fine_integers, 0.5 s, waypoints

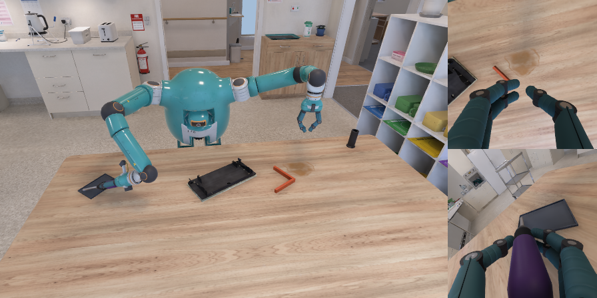R 507 -429 823, -30 -86 -41, -75 48 -46, 24, tips 0 -20 144, 12 21 146, -12 22 146. L 439 481 1001, 0 1 -100, 27 96 1, 10, tips 0 14 146, 12 -12 146, -12 -13 147. Base. Camera 1442 -44 1586, -83 12 -55, 14 99 0
50716,-42938,82284,7557,-20466,10825,2448,0,-2000,14358,1151,2142,14573,-1152,2174,14614,43935,48066,100057,-4208,-31128,-107,968,0,1424,14588,1152,-1245,14611,-1151,-1263,14666,0,0,0

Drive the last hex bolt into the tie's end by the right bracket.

51526,-41396,82759,7558,-20461,10834,1063,0,712,13014,1152,-109,13659,-1152,-75,13775,43965,48077,100024,-4213,-31133,-102,883,0,1351,14504,1152,-1257,14607,-1152,-1202,14670,0,-8,0
